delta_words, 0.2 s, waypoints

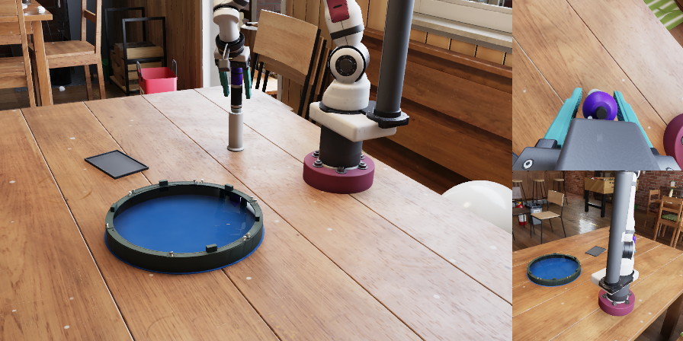R -37 429 1453, 11 91 41, 97 0 -26, 48. Camera 585, 1 41 91, 100 -3 0

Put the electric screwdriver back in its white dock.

R right 0 tipaway 0 open 8
